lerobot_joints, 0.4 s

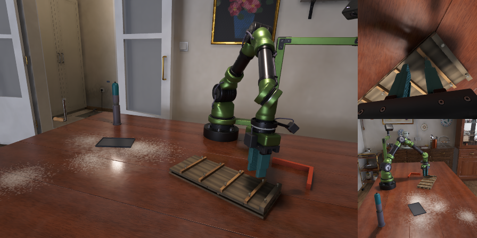R joints -41 35 -25 100 3 58 48, 409 161 58, 1 -1 -100, 82 58 0, 30. Camera 1030 119 371, -91 -30 -27, -32 95 3
{"j1.pos": -40.9, "j2.pos": 34.8, "j3.pos": -25.3, "j4.pos": 99.5, "j5.pos": 2.6, "j6.pos": 57.8, "j7.pos": 47.6, "grip.pos": 32}

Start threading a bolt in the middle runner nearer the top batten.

{"j1.pos": -29.8, "j2.pos": 31.2, "j3.pos": -12.7, "j4.pos": 102.5, "j5.pos": -5.6, "j6.pos": 54.5, "j7.pos": 4.8, "grip.pos": 32}
